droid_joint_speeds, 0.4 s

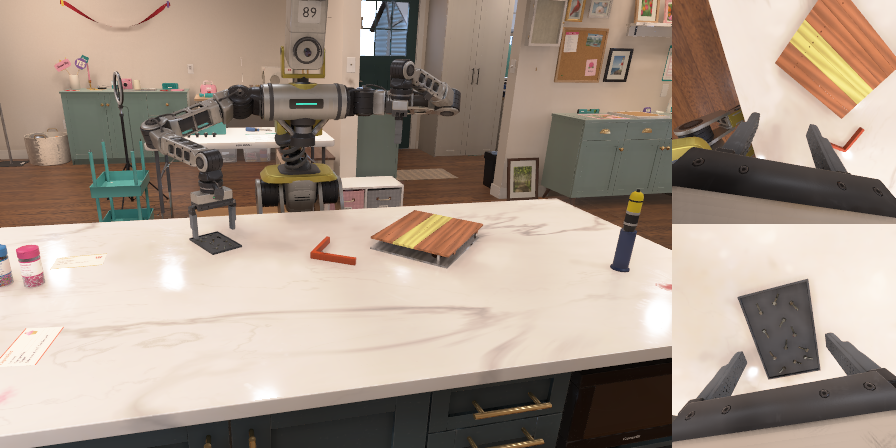R joints 46 67 -62 108 -109 83 10, 388 -329 44, 0 0 -100, 47 -88 0, 110. L joints 91 67 -63 127 -72 112 -48, 320 260 293, 0 0 -100, 93 -36 0, 66. Torso joints 385. Base. Camera 1789 -300 559, -91 22 -34, 23 97 2

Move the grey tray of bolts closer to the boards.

[-0.07, -0.09, -0.05, -0.13, -0.09, -0.10, -0.03, 0.00, 0.00, 0.00, 0.00, 0.00, 0.00, 0.00, 0.00, 0.40, 0.000, 0.000, 0.000, 0.000]
